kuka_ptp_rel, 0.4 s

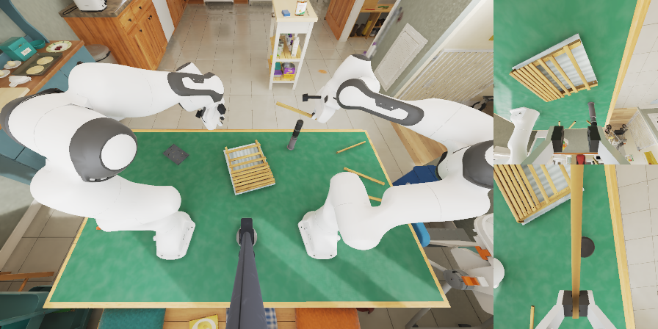R joints 87 -62 -76 130 -46 74 -43, 538 -342 1061, -4 28 -96, 98 -18 -9, 6. L joints -17 -5 38 133 34 52 -100, 517 129 1045, -7 -39 -92, 99 -16 -1, 27. Head 0 60. Camera -93 0 1656, 50 0 -87, 0 -100 0

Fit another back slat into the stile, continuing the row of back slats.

R: PTP_REL {A1 1.59, A2 3.40, A3 1.63, A4 7.43, A5 7.51, A6 -11.10, A7 27.33}
R: GRIP(0.0)
L: PTP_REL {A1 2.55, A2 4.86, A3 0.52, A4 -3.62, A5 5.28, A6 -1.50, A7 -24.19}
